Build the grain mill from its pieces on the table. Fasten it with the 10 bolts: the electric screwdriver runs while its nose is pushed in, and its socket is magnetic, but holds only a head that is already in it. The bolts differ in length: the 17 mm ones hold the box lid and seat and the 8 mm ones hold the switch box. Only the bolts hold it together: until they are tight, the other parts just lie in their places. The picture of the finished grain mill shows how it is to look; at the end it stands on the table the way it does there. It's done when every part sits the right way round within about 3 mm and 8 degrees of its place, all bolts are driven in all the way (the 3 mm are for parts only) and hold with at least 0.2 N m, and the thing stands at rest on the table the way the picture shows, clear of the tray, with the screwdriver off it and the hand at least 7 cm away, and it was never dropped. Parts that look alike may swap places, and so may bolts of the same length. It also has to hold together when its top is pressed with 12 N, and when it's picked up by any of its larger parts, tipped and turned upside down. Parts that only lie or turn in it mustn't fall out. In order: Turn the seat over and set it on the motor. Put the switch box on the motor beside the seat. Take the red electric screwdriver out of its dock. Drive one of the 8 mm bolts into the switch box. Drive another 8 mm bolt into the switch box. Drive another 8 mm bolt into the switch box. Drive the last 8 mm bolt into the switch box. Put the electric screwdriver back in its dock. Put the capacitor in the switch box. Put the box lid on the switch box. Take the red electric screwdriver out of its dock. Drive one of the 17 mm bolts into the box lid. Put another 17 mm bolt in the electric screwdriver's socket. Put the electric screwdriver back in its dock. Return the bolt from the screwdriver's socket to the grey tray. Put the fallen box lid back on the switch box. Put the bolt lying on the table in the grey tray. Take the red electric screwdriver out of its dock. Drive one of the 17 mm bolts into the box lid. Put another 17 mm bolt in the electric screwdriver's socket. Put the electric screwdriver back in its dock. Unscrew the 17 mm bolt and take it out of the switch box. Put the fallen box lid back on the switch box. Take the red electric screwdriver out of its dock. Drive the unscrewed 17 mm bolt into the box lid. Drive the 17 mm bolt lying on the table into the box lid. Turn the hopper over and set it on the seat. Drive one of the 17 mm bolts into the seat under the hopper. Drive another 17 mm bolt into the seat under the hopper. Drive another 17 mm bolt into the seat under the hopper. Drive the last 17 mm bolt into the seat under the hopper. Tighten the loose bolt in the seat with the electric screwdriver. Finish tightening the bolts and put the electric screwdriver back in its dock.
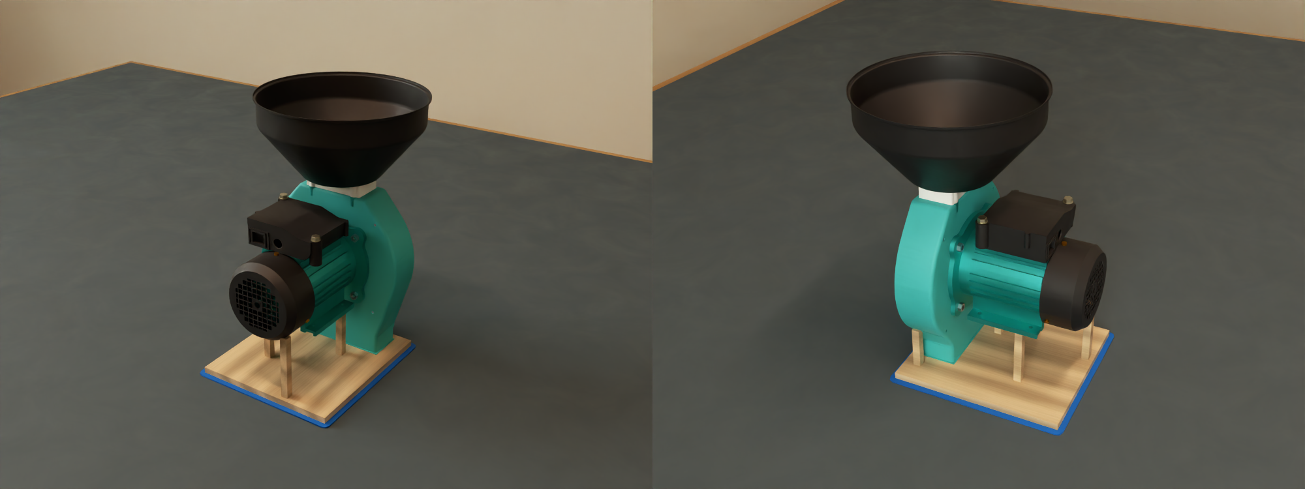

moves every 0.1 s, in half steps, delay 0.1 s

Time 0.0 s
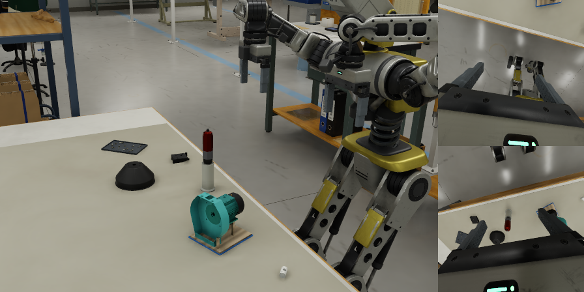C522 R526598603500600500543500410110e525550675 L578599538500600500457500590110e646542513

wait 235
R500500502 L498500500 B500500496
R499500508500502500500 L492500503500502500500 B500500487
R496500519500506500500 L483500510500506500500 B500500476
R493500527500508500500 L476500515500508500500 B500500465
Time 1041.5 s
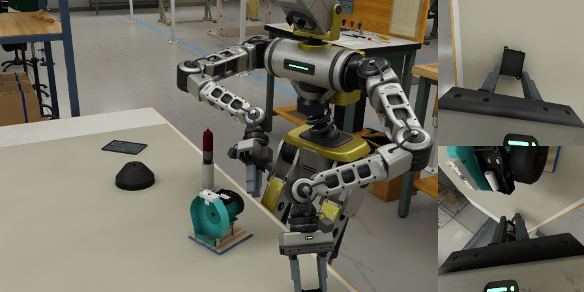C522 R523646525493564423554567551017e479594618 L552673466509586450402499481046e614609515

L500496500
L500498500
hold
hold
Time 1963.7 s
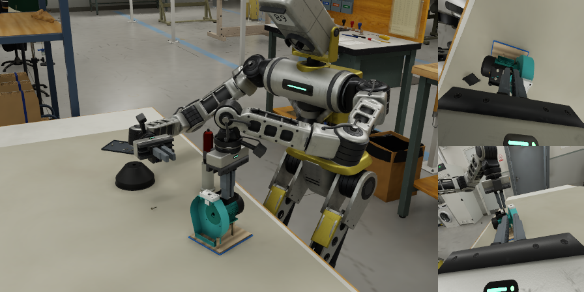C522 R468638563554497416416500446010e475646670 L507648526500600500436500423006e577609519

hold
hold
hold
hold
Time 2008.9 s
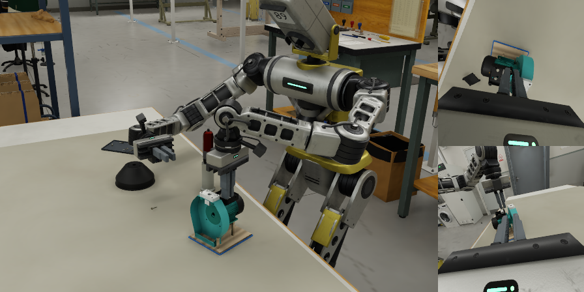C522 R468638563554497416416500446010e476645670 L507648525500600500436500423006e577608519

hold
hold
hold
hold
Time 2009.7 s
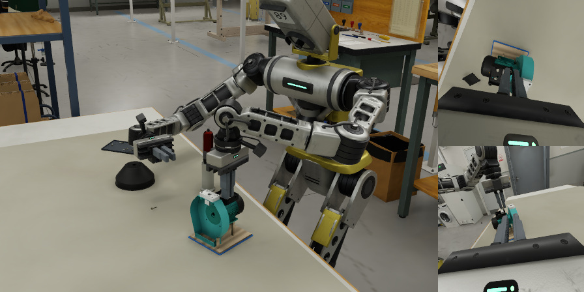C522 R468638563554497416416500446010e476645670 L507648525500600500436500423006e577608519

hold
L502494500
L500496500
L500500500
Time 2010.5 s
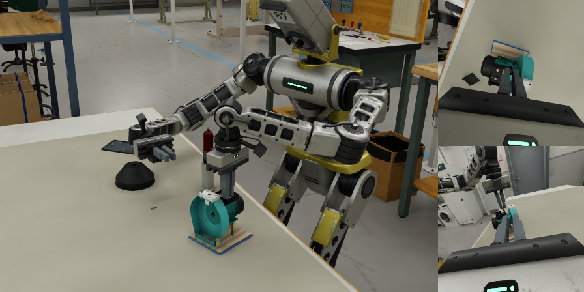C522 R468638563554497416416500446010e476645670 L507647525500600500436500423014e577608519

hold
L500502502500514500500
L500502502500558500500
L500500500500596500500
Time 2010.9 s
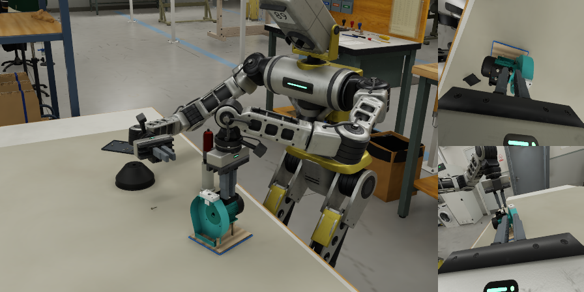C522 R468638563554497416416500446010e476645670 L507648526500600500428500430014e577608519

L500500500500610500500
L500500500500614500500e502488498
L500500500500614500500
L500498500500614500500
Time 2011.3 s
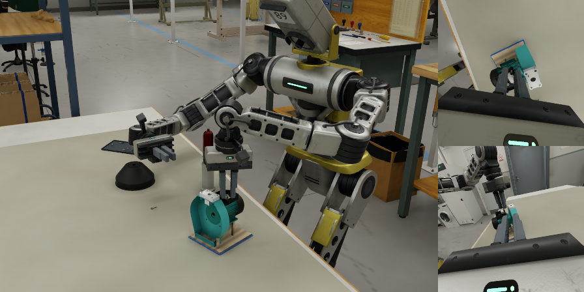C522 R468638563554497416416500446010e476645670 L507648525500600500400500507014e578606519

L500500500500614500500
L500500500500614500500
L500500500500614500500e502490498
L500500500500612500500
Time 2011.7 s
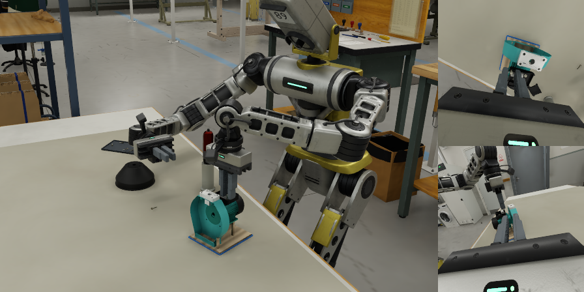C522 R468638563554497416416500446010e476645670 L507648526500600500442500581014e578605518

L500498500500612500500
L500498500500614500500
L500500500500614500500
L500500500500614500500e500492500
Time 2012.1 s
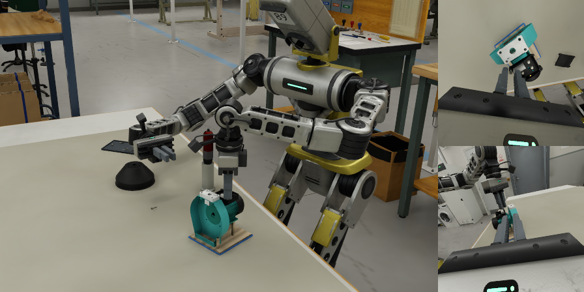C522 R468638563554497416416500446010e476645670 L507647526500600500514500599014e578605518

L500500500500614500500
L500502500500612500500
L500504500500612500500
L500500500500614500500
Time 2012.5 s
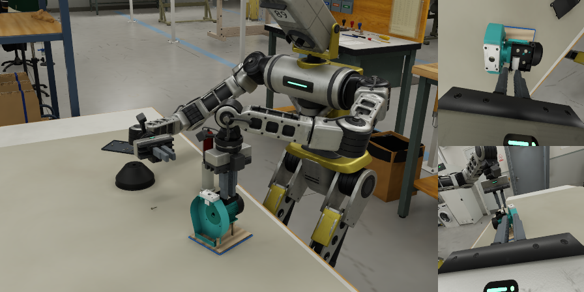C522 R468638563554497416416500446010e476645670 L507648526500600500590500544014e578604518

L500498500500614500500e502490498
L500498500500614500500
L500498500500614500500
L500498500500614502500
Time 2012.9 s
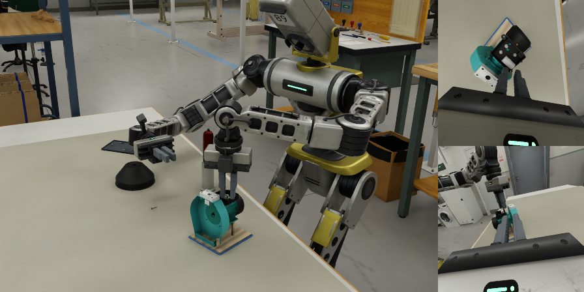C522 R468638563554497416416500446010e475646670 L507648526501600500595499469014e578603518

L500502500500612502500e502494500
L500500500500598500500
L500500500500556500500
L500504500500516500496
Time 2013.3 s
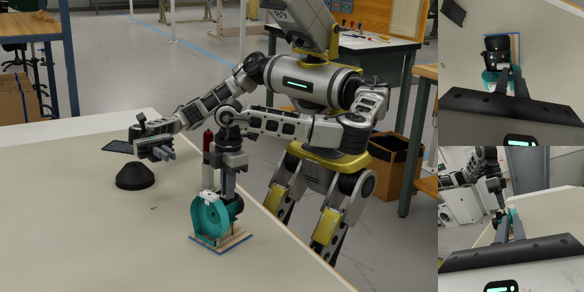C522 R468637563554497416416500446010e476644670 L507647526500600500537500407014e578602518

L500500500500502500500
L500498500500500500496
L500498500500500500505
hold
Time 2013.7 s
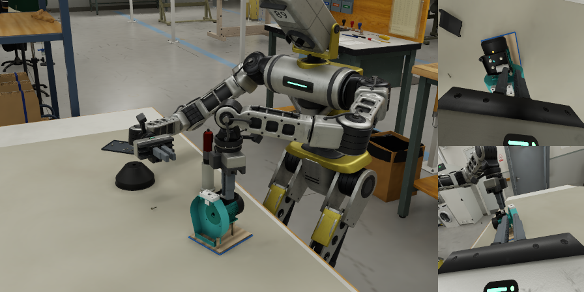C522 R468638563554497416416500446010e476645670 L507648526500600500534500406014e578602518

L500500500500498500497
hold
L500500500500500500500
hold
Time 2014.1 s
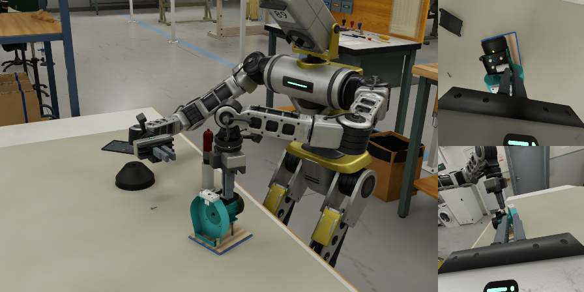C522 R468638563554497416416500446010e476644670 L507648526500600500535500406006e578602518

L500500500500500500497
hold
hold
L500500500500500500505
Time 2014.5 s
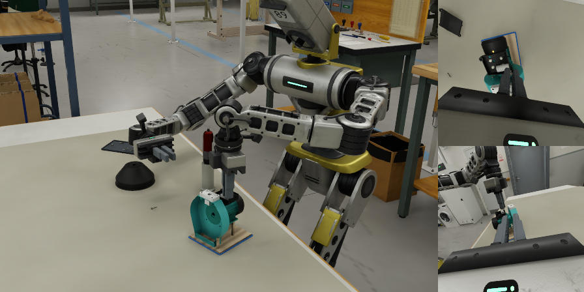C522 R468638563554497416416500446010e476644670 L507648526500600500535500406006e578602518

hold
hold
hold
hold
hold
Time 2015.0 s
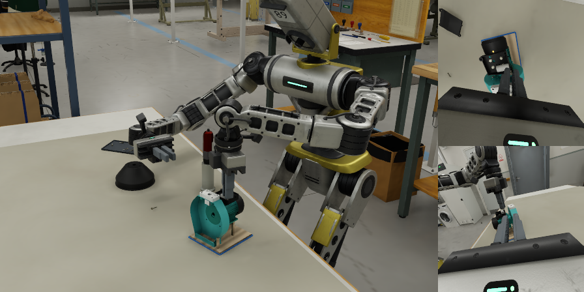C522 R468638563554497416416500446010e476644670 L507648526500600500535500406006e578602518

L500500500500480500500
L500500500500442500500
L500500500500418500500
L500500500500410500500
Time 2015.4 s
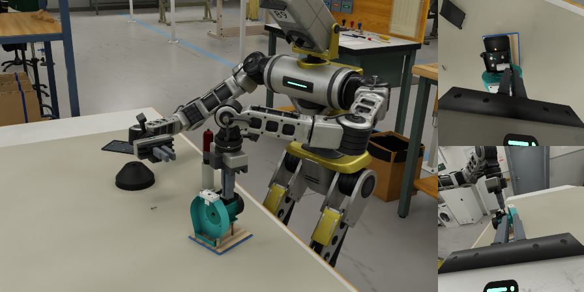C522 R468638563554497416416500446010e476644670 L507648526500600500561500420006e578603518

L500498498500410500500
L500498498500410500500e500496500
L500498500500410500500
L500498498498410500500
